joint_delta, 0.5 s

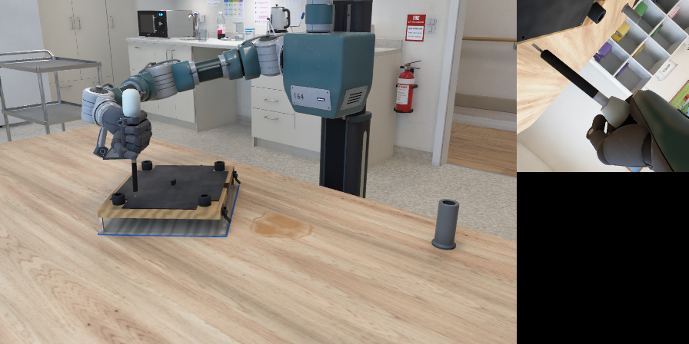R joints 76 39 -78 73 -24 50 1, 677 0 207, 70 71 -7, -71 68 -18, 0, tips 35 64 103, 20 38 67, 6 37 67, -9 33 63, -22 32 59. Torso joints 590. Base. Camera 1159 831 472, -68 -66 -32, -69 72 -1

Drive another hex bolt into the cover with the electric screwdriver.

R493474496473506499512500t499501500i500508491m500508494r499509492l500508490 B500500500
